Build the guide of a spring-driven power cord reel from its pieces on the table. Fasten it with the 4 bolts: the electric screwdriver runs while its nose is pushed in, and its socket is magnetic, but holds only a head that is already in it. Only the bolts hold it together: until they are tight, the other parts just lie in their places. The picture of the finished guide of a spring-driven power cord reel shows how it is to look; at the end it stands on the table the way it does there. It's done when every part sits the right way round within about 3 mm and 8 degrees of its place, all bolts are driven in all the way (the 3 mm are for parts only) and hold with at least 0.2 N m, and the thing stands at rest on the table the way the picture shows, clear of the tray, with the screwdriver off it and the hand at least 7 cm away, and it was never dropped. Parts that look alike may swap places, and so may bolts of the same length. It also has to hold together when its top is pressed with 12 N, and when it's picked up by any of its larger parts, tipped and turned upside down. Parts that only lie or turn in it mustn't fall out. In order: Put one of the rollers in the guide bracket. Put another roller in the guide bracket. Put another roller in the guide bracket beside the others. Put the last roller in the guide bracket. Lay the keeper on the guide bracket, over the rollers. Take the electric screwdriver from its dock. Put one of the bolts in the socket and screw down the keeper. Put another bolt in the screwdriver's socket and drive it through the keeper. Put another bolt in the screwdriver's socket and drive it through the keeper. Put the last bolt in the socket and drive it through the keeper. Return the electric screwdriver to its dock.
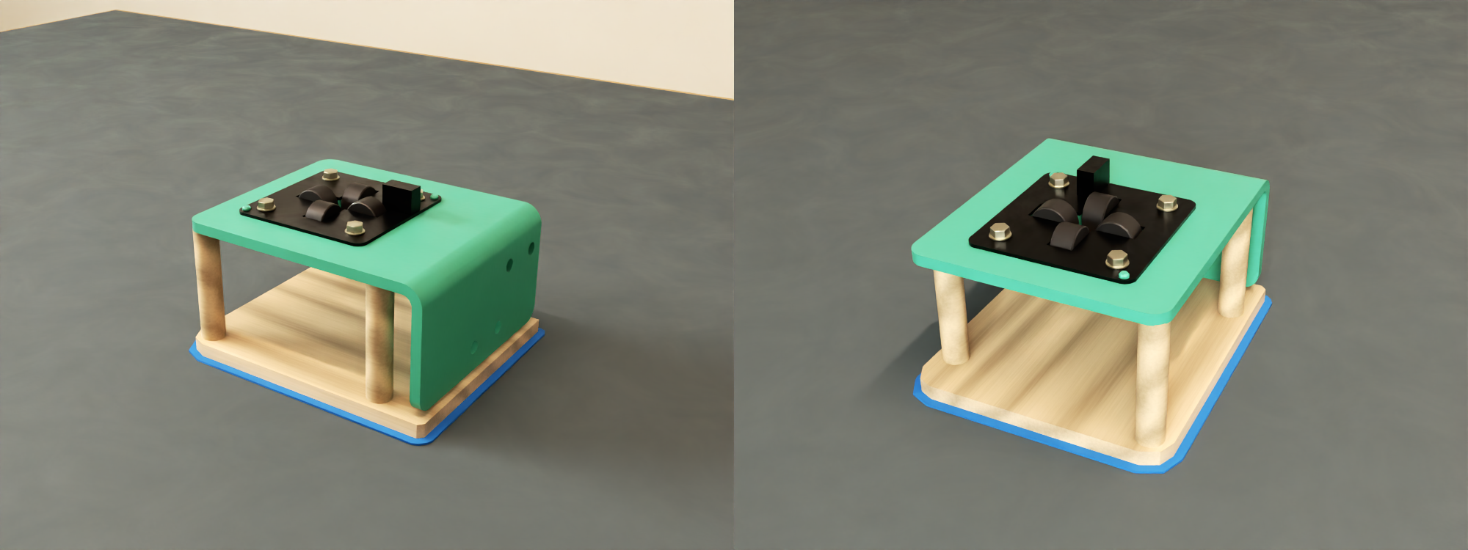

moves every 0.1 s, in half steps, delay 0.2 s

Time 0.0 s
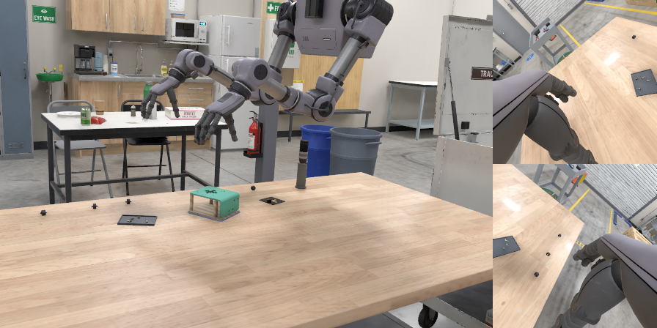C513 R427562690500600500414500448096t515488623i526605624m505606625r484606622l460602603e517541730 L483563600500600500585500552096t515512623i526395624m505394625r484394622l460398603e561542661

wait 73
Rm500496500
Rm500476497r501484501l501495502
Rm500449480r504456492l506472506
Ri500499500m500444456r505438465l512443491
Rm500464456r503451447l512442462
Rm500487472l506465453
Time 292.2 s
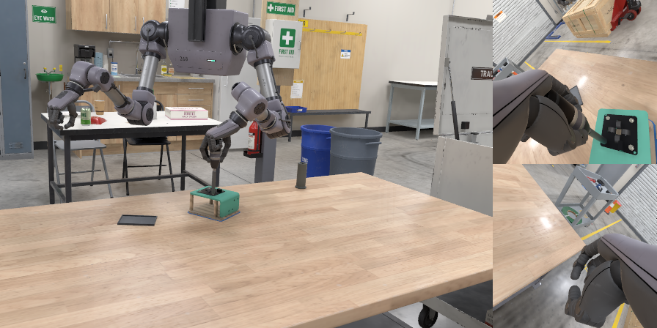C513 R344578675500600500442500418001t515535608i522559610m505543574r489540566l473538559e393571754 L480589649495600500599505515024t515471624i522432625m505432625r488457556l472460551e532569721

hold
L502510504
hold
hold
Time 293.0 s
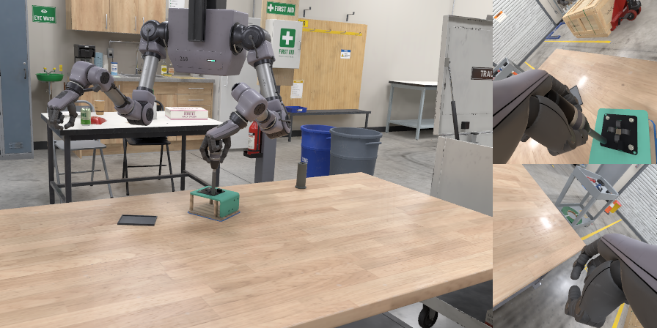C513 R344577675500600500442500418001t515535608i522559610m505543574r489540566l473538559e393571754 L480589649495600500599505515024t515471624i522432625m505432625r488457556l472460551e532569721

hold
L501508502
L501510502
hold
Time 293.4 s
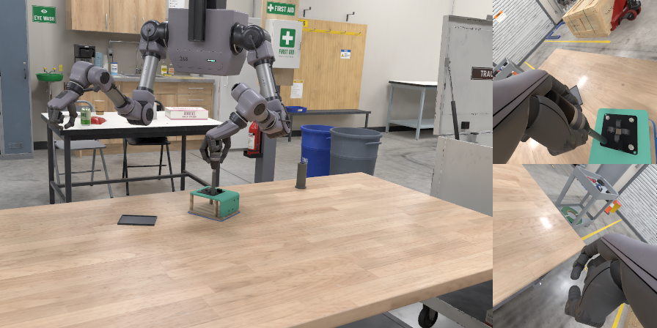C513 R344577675500600500442500418001t515535608i522559610m505543574r489540566l473538559e393571754 L480590649495600500599505515024t515471624i522432625m505432625r488457556l472460551e531569721

hold
hold
hold
Lt497472489
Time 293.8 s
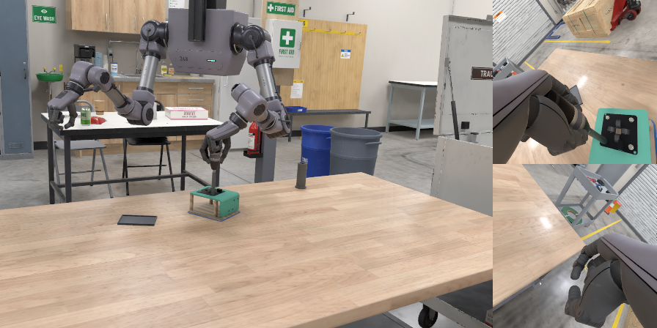C513 R344577675500600500442500418001t515535608i522559610m505543574r489540566l473538559e393571754 L479590649495600500599505515024t518471624i522432625m505432625r488457556l472460551e531570721

L501508506
hold
L501508502t499472488m500515493
hold
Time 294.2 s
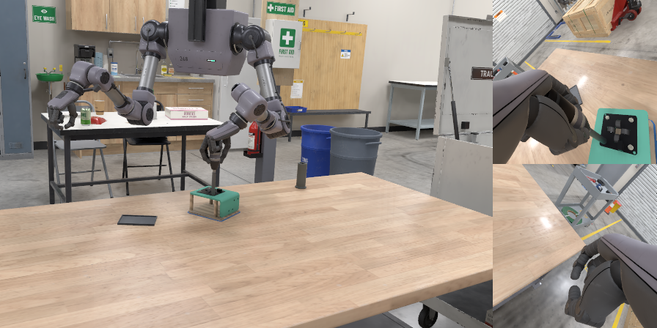C513 R344577675500600500442500418001t515535608i522559610m505543574r489540566l473538559e393571754 L479590649495600500599505515024t518471624i522433625m505432625r488457556l472460551e531570721

hold
Lt499472489
hold
hold
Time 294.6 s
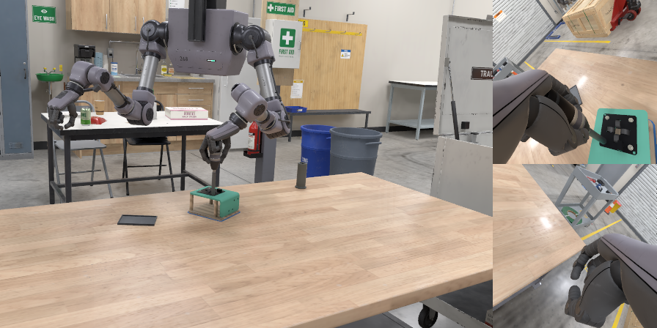C513 R344577675500600500442500418001t515535608i522559610m505543574r489540566l473538559e393571754 L479590649495600501599505515024t517471624i522433625m505431625r488457556l472460551e531570721

L502504499
L502500499t499472489
L503494496
L503486496
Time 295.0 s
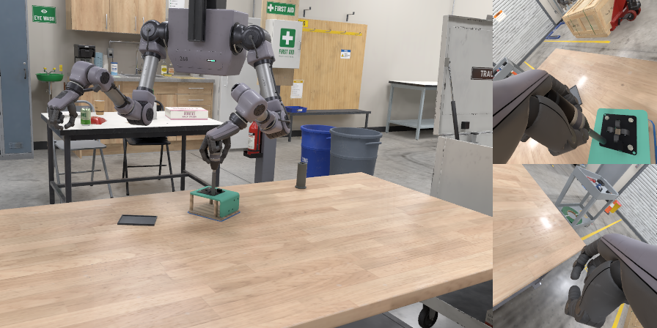C513 R344578675500600500442500418001t515535608i522559610m505543574r489540566l473538559e393571754 L479590649495600501599505515024t517471624i522433625m505431625r488457556l472460551e531569721

L502476495t499472489
L501462493499502498500
L502458495i499514496
L499462498
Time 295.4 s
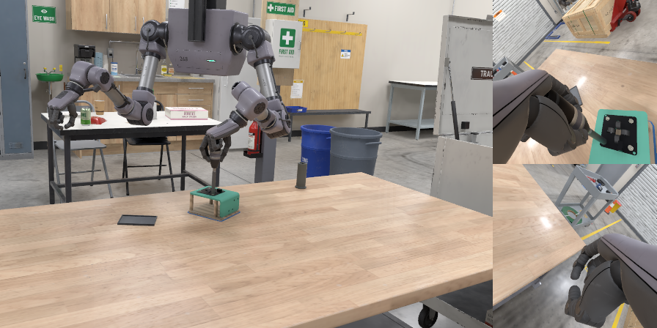C513 R344578675500600500442500418001t515535608i522559610m505543574r489540566l473538559e393571753 L480586648495600501599505514024t515471624i522433625m505431625r488457556l472460551e532568718

L499470503
L500480500
hold
hold
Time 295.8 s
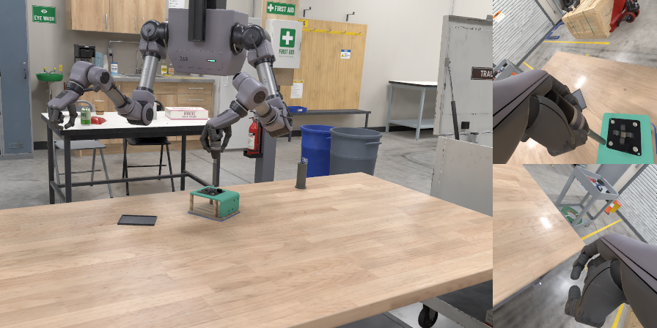C513 R344577675500600500442500418001t515535608i522559610m505543574r489540566l473538559e393571753 L480579648496600501599504514024t515471624i522433625m505431625r488457556l472460551e533567715

hold
hold
L500498500
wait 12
Lt502471489
hold
hold
hold
hold
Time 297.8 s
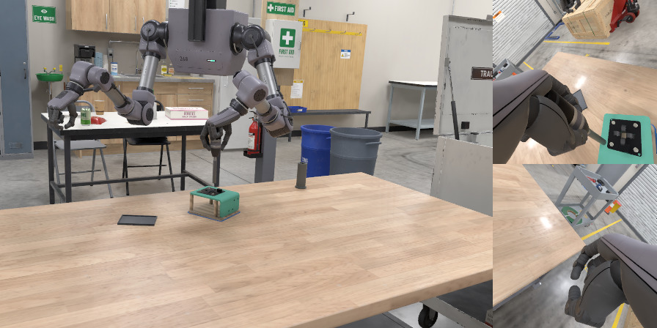C513 R344578675500600500442500418001t515535608i522559610m505543574r489540566l473538559e393571754 L480579648496600501599504514024t515471624i522433625m505431625r488457556l472460551e533567715

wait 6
R500510500 L512492501500492500500
R500524500 L526484502501480502500
R502550499 L539478504501472502500
R502572499 L541478505498472501500
R501588502 L529482503498478501500
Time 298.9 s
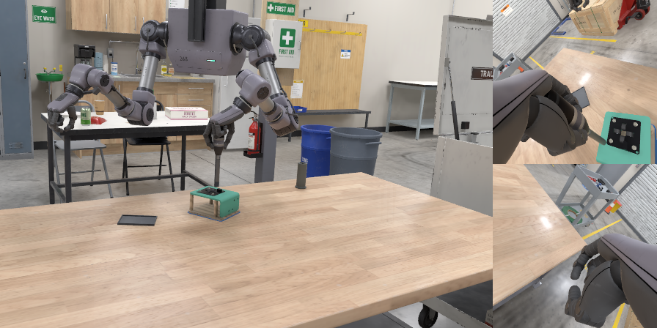C513 R344583675500600500442500418001t515535608i522559610m505543574r489540566l473538559e394572756 L484576649495600501597504526024t515471624i522433625m505431625r488457556l472460551e543563717

R501592502
R498578501 L502496499
R497554499
R500530500
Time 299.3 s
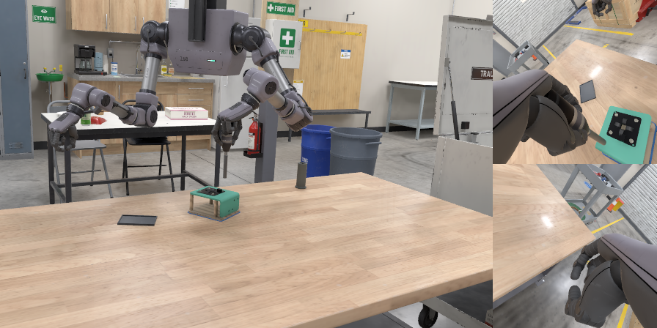C513 R344601675500600501443501418001t515535608i522559610m505543574r489540566l473538559e396574762 L488574649495600500594505535024t515471624i522433625m505431625r488457556l472460551e551559719

hold
hold
hold
hold
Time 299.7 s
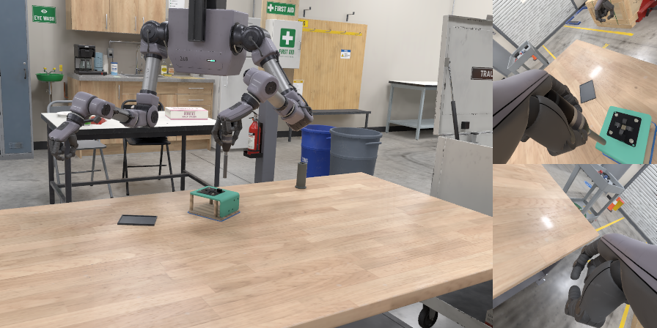C513 R344605675500600500443500418001t515535608i522559610m505543574r489540566l473538559e396574764 L488574649495600500594505535024t515471624i522433625m505431625r488457556l472460551e552559719

hold
B495501505
B486502515
L502500504 B473503528
B461503541
B451504551
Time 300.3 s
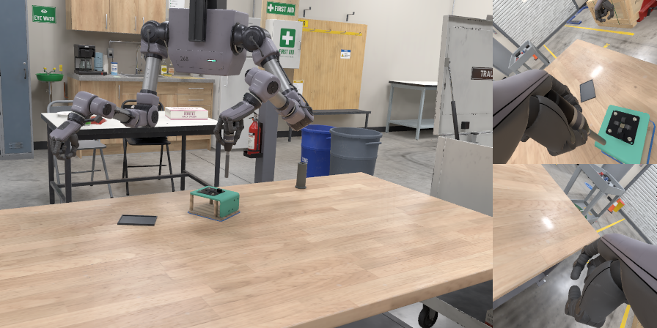C513 R348604674500600500445500417001t515535608i522559610m505543574r489540566l473538559e399574766 L493574653495600500593505538024t515471624i522433625m505431625r488457556l472460551e556559728

B442504560
Lm500516494 B438504564
B434504569
Lt503471489 B435505569
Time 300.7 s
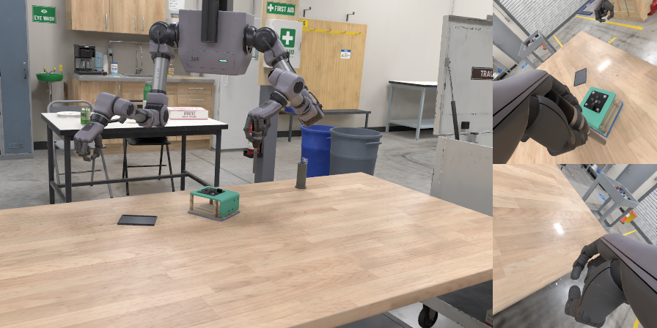C513 R374605679500600500459500409001t515535608i522559610m505543574r489540566l473538559e411574778 L520574680495600499586505552024t515471624i522433625m505431625r488457556l472460551e572559767

B437505566
B442504561
B447503555
B456503546
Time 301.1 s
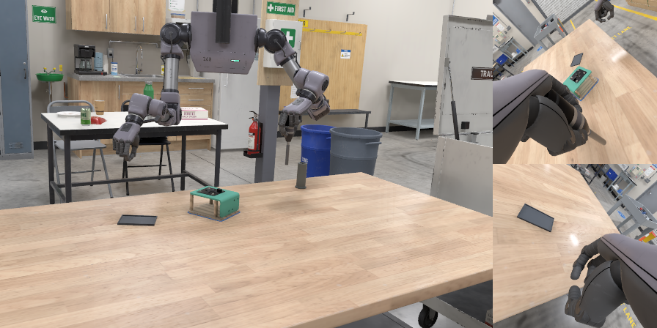C513 R406605690500600500477500403001t515535608i522559610m505543574r489540566l473538559e422574794 L549574720495600498574505568024t515471624i522433625m505431625r488457556l472460551e582559814

B468503534
B480502521
B492501508
hold
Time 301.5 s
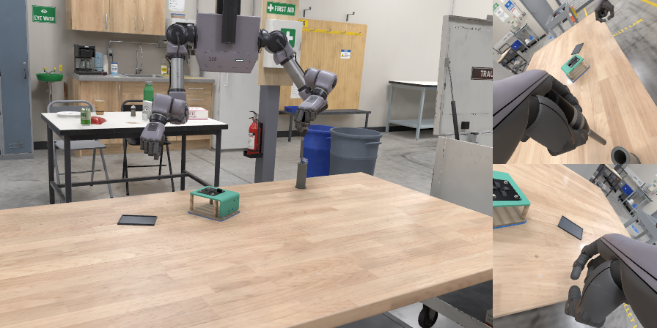C513 R424605701499600500490500401001t515535608i522559610m505543574r489540566l473538559e426574803 L562574749495600497564505576024t515471624i522433625m505431625r488457556l472460551e582559842

hold
hold
hold
hold
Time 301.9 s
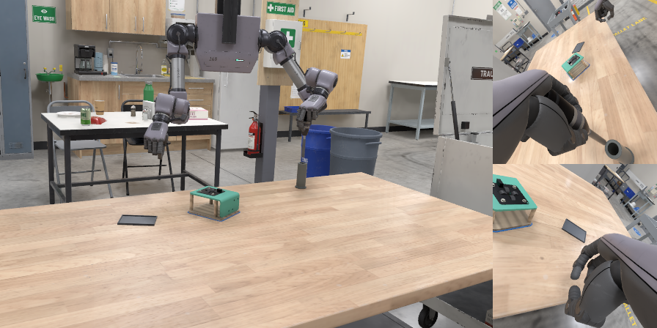C513 R424605700500600500491500400001t515535608i522559610m505543574r489540566l473538559e426574803 L562574749495600497564505577024t515471624i522433625m505431625r488457556l472460551e582559841

R499500498
hold
hold
hold
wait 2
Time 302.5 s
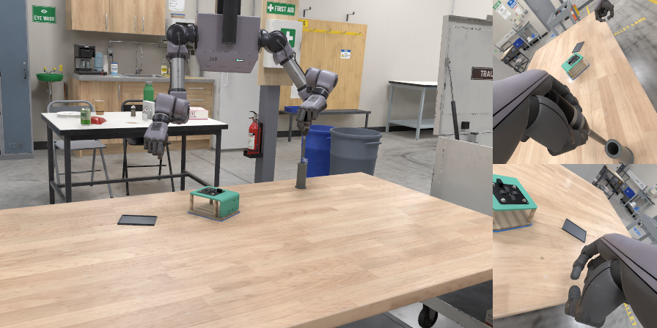C513 R424605701500600500491500400001t515535608i522559610m505543574r489540566l473538559e425574803 L562574749495600497564505577024t515471624i522433625m505431625r488457556l472460551e582560842

hold
hold
hold
Lt502471489
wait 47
L501500502
L502506508
L502516512503500501500
L503524514
L504530512501500502500
L503530505
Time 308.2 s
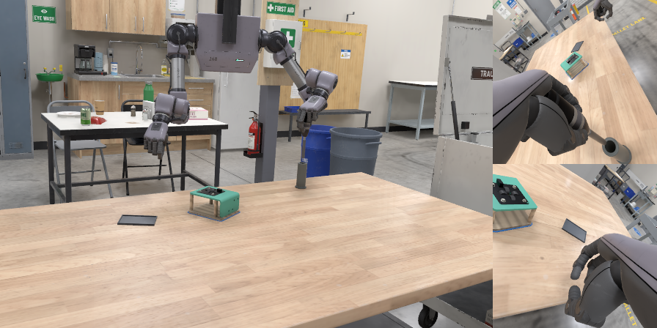C513 R424605701500600500491500400001t515535608i522559610m505543574r489540566l473538559e425574804 L562577751495600499564504577024t515471624i522433625m505431625r488457556l472460551e583559845

L501528502
L499520498
L500510500
L500504500
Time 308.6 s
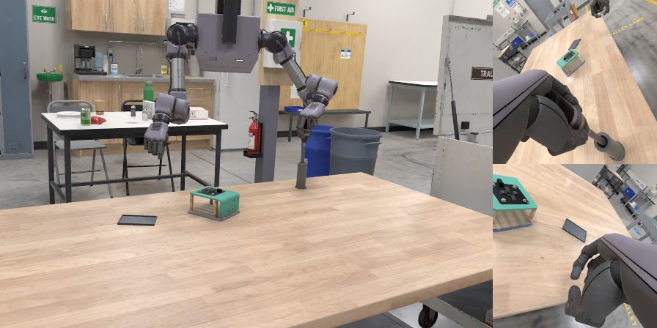C513 R424605701500600500491500400001t515535608i522559610m505543574r489540566l473538559e425574803 L563583753494600499564505577024t515471624i522433625m505431625r488457556l472460551e581561847

hold
hold
hold
Lt501471489
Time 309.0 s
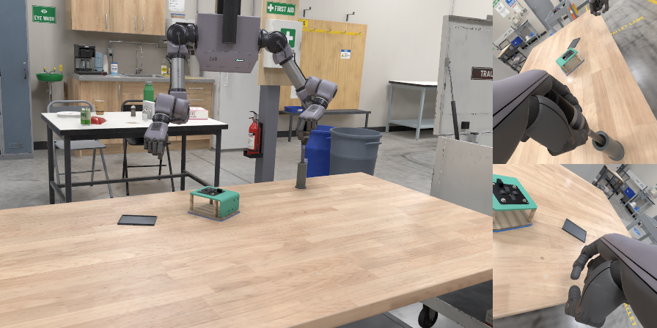C513 R424605701500600500491500400001t515535608i522559610m505543574r489540566l473538559e425574803 L563584753494600499564505577024t515471624i522433625m505431625r488457556l472460551e580561847

L502504499
L502516499
L501534502t502471489
L500554504
L501566502
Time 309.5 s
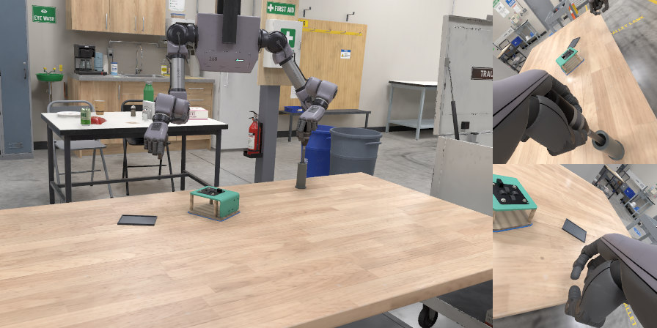C513 R424605701500600500491500400001t515535608i522559610m505543574r489540566l473538559e426574803 L563587752494600499564505577024t514471624i522433625m505431625r488457556l472460551e578563848

L500566500
L501554497
L500538500
L500524500
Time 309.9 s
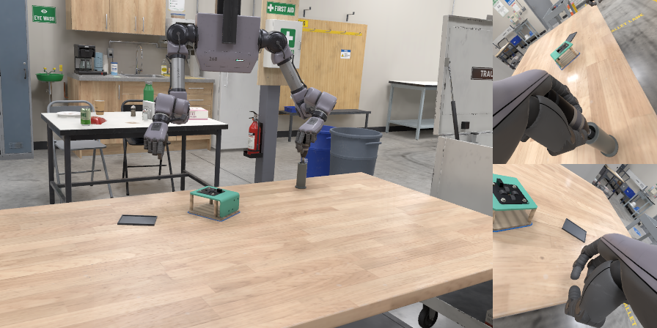C513 R424605701500600500491500400001t515535608i522559610m505543574r489540566l473538559e426574803 L563601753494600499564505577024t514471624i522433625m505431625r488457556l472460551e571567849

L500512500m500517493
L500508500
hold
hold
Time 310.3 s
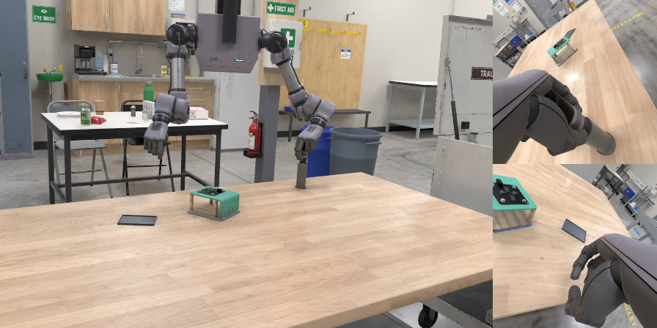C513 R424605700500600500491500400001t515535608i522559610m505543574r489540566l473538559e426574803 L563605752494600498564505577024t514471624i522433625m505431625r488457556l472460551e568568849

Lt503472489
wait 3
Lt503473490i499513496m500516494
L502502504t501486496i500506498m500508497
Lt500501500i500499500m500501500
Lm500499500
Lt500501500
Li500500499m500500499
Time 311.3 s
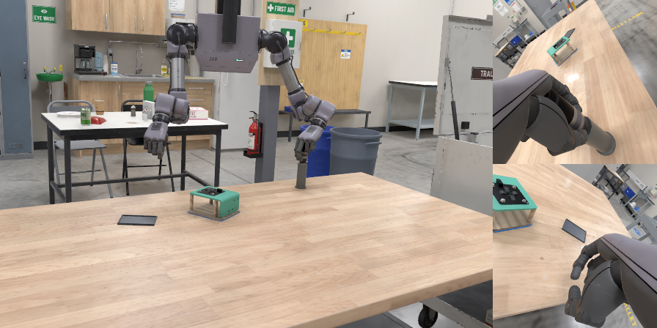C513 R424605700500600500491500400001t515535608i522559610m505543574r489540566l473538559e425574804 L563606752494600498564505577027t515472624i522432625m505429626r488457556l472460551e568568849

Lt500501500i500499500m500499500
Lt500506500i500496500m500496500r500501501l500500501
Lt500511500i501491500m500492499r500502505l500501504
Lt500512500i501487500m500489499
